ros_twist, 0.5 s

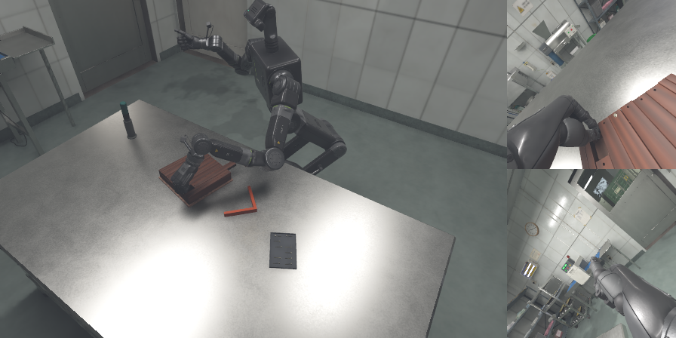R 470 -383 313, 94 34 2, 34 -94 0, 0, tips 54 100 78, 23 46 56, 5 44 53, -12 42 46, -29 43 47. L 574 469 53, 0 0 -100, -90 -44 0, 0, tips 15 -38 126, 21 -47 125, 7 -45 70, -10 -42 62, -21 -41 56. Base. Camera 575 1463 1059, -21 -70 -68, -96 28 1

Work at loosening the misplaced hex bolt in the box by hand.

right_twist: {linear: {x: 0.001, y: 0.000, z: 0.000}, angular: {x: 0.00, y: 0.00, z: 0.00}}
right_gripper: {position: 0.000}
right_thumb: {thumb_x: 0.000, thumb_y: 0.000, thumb_z: 0.000}
right_index: {index_x: 0.000, index_y: 0.000, index_z: 0.000}
right_middle: {middle_x: 0.000, middle_y: 0.000, middle_z: 0.000}
right_ring: {ring_x: 0.000, ring_y: 0.000, ring_z: 0.000}
right_little: {little_x: 0.000, little_y: 0.000, little_z: 0.000}
left_twist: {linear: {x: 0.000, y: -0.001, z: 0.001}, angular: {x: 0.00, y: 0.00, z: 0.00}}
left_gripper: {position: 0.000}
left_thumb: {thumb_x: 0.004, thumb_y: -0.005, thumb_z: -0.006}
left_index: {index_x: -0.003, index_y: -0.001, index_z: -0.001}
left_middle: {middle_x: 0.000, middle_y: 0.000, middle_z: 0.000}
left_ring: {ring_x: 0.000, ring_y: 0.000, ring_z: 0.000}
left_little: {little_x: 0.000, little_y: 0.000, little_z: 0.000}
cmd_vel: {linear: {x: 0.000, y: 0.000}, angular: {z: -0.002}}
